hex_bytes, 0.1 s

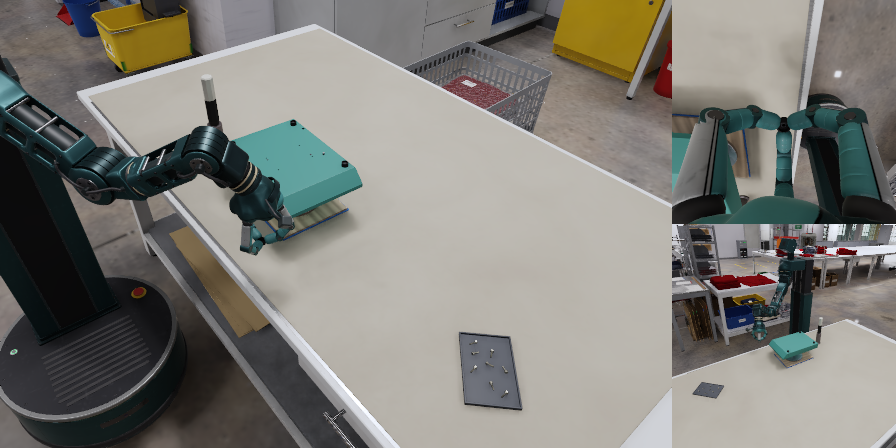R -143 717 737, 0 100 0, -98 0 -19, 11, tips 0 -14 135, 12 7 135, -12 7 135. Base. Camera 813, 0 67 74, 100 -1 0

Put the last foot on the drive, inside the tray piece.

7897A878480180175BFFF800800800800800800800800800800800800
